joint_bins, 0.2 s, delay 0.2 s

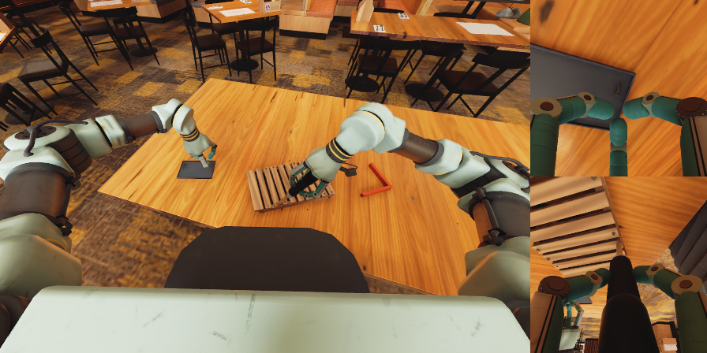R joints 66 44 -65 126 -123 97 78, 393 -95 160, -1 43 -90, -86 45 23, 22, tips 0 -18 146, 20 13 146, -14 7 146. L joints 79 41 -95 81 -120 82 -23, 581 252 47, 10 -9 -99, 75 -65 14, 12, tips 0 14 132, 12 -7 132, -12 -7 133. Torso joints 342. Base. Camera 99 1 607, 58 1 -81, 2 -100 0

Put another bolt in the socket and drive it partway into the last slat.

157 103 111 124 119 160 142 14 128 128 128 128 128 128 128 128 128 128 128 128 128 128 128 128 20 128 128 128 128 128 128 128 128 128 128 128 128 128
